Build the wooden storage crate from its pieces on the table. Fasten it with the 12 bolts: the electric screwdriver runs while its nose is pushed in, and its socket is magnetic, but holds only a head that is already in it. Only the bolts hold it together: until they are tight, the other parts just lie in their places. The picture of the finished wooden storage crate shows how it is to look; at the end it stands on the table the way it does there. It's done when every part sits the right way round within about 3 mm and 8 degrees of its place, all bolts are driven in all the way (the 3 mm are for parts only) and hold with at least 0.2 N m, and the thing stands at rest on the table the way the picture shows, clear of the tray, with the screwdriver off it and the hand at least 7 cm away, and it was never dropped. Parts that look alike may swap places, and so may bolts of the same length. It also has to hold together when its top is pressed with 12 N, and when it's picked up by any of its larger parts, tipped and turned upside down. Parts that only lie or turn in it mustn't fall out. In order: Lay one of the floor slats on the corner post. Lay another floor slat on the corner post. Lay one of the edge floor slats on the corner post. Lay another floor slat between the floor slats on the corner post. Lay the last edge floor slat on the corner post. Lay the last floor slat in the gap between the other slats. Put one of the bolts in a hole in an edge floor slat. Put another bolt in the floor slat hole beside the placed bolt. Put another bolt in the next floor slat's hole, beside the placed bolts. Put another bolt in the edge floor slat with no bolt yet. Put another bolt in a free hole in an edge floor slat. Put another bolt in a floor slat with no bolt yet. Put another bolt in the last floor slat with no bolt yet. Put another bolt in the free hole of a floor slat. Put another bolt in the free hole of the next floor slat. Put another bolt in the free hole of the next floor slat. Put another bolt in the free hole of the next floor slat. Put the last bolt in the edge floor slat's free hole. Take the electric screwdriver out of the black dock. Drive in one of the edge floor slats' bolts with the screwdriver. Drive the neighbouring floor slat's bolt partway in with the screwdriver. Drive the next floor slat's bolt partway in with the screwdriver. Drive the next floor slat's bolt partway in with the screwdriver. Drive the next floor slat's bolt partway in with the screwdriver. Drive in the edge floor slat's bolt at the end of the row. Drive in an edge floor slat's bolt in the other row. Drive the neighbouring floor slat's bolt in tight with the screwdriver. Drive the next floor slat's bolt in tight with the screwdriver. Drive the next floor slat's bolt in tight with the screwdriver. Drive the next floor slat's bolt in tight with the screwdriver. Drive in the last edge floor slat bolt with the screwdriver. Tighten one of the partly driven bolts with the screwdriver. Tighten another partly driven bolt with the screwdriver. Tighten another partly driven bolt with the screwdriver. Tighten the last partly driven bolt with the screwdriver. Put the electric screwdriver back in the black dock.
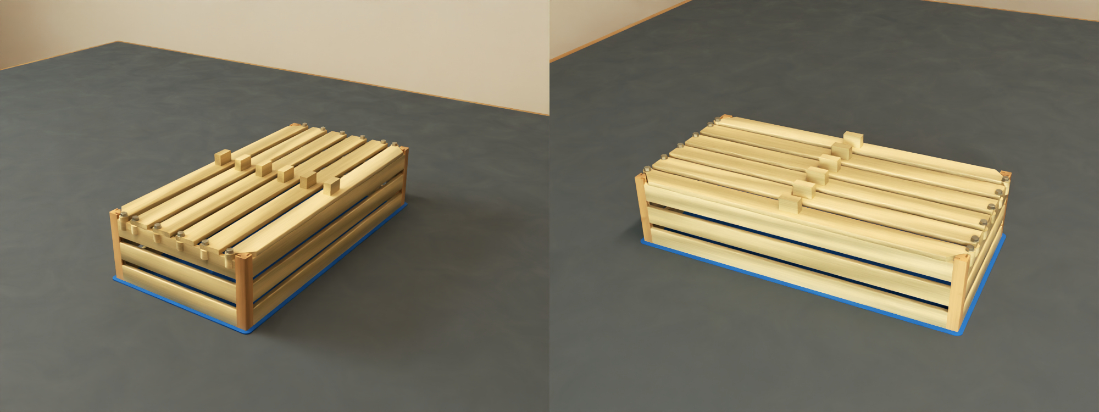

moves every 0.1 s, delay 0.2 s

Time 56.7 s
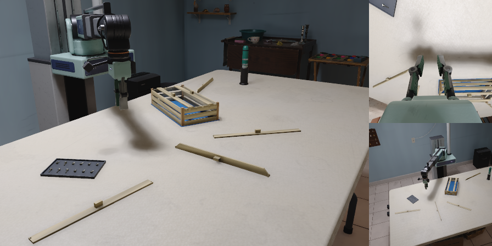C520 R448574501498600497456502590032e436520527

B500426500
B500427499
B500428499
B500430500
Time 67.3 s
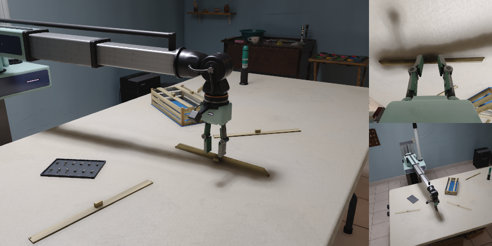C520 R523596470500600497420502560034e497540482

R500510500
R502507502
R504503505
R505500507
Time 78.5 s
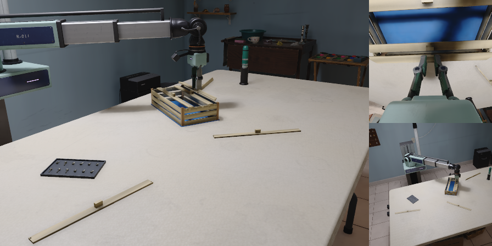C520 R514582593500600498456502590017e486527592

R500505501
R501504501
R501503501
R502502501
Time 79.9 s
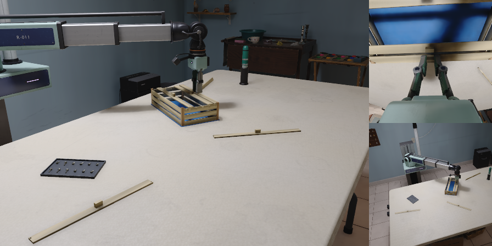C520 R515585593500600498456502590017e486530593

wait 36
R500500500500500500515
hold
hold
hold
R500499500
R500495500
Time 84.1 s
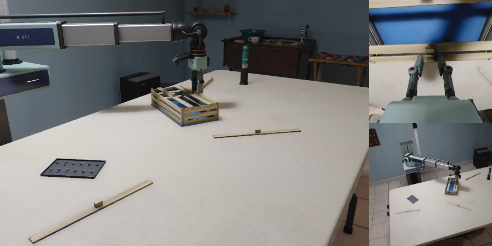C520 R515585593500600498456502590032e486530593

R500489500
R501481498500497500500
R504474494500493500505
R511473484500488501500
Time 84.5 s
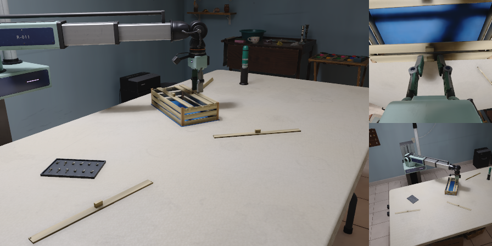C520 R515583593500600498456502590032e486527593

R519477473500483501500
R527486462500480500500
R532495457500477500497
R535502454500476500500
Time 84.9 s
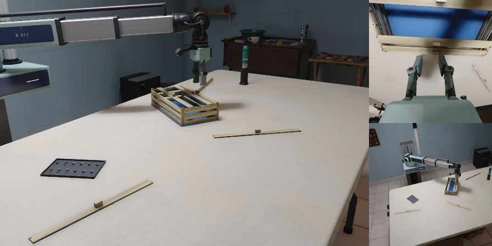C520 R519575588499600498443502582037e492520586

R536506453500476500500
R536508453500476500500
R535510452500476500500
R535511453500476500500
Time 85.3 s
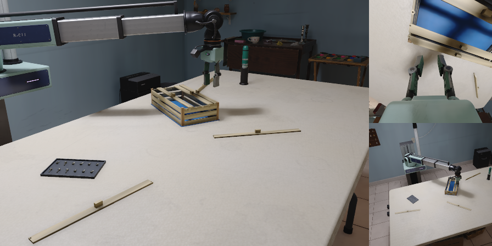C520 R531575573500600498422501563034e504521571

R534512452499476500500
R533513452499476499500
R532515451500476499500
R532517453500477500500
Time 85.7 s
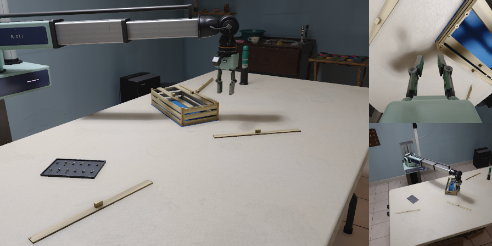C520 R543579557500600498408501538034e516525557

R532518454500477500500
R530517459500479500500
R527516463500480499500
R523516470500483499500
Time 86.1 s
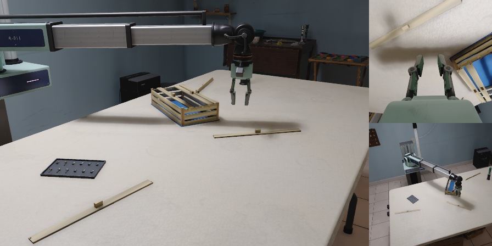C520 R554585542501600498401501512034e527530543

R520517474499485500500
R516517480499488500500
R512516484500490500500
R507514490500492500500
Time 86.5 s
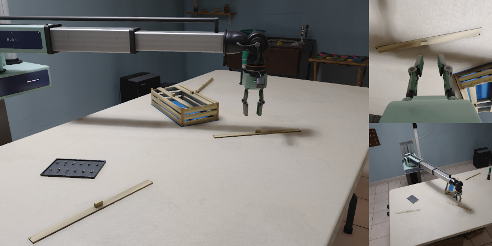C520 R562590532502600498400502491034e534535534

R504512494
R501508497500497500500
hold
hold
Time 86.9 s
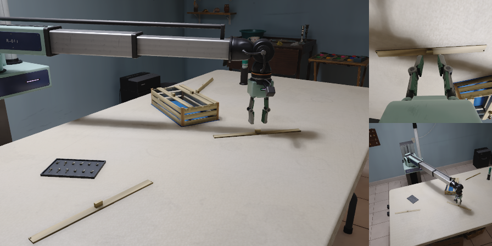C520 R564595529502600498402501483034e536539531

hold
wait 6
R500501500
R500504500
R500507500
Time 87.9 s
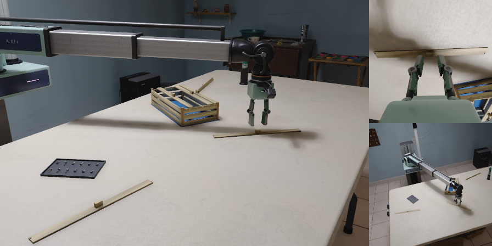C520 R564596529502600499402502482034e536539531

R500510500
R500511500
R500510500
R500509500
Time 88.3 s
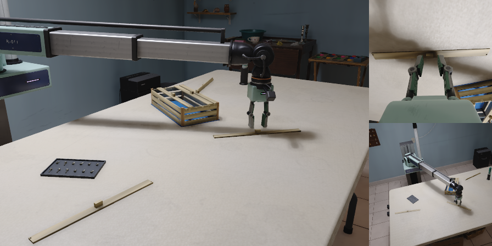C520 R564599529502600499402502482034e536542531

R501507500
R501505500
R501504500
R500503500500500500475
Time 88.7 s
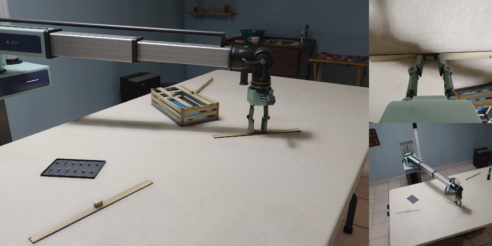C520 R564601529502600499402502482034e536544531

hold
hold
R500500500
hold
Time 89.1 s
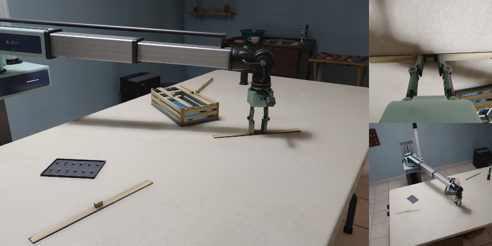C520 R564602529502600499402502482017e536545531

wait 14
R500498500
R500492500
R500485500500501500500
R500476500500502500500
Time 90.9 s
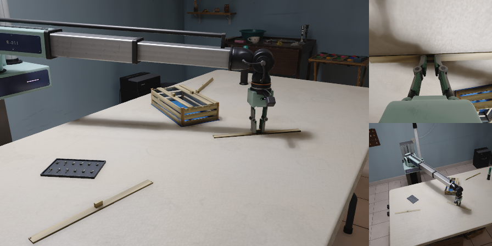C520 R564602529502600499402502482017e536544531

R498467502500506500500
R494459506500511500500
R486455513500516500500
R476454521500520500500
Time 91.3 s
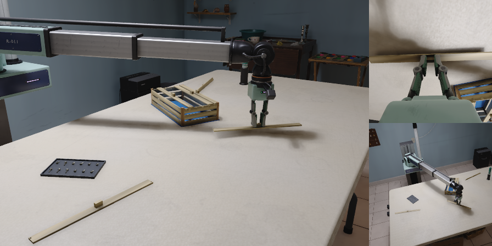C520 R564593529502600499401502486017e535535532

R467460529500522500500
R461468534500522500500
R458477537500522500500
R455482539500523500500
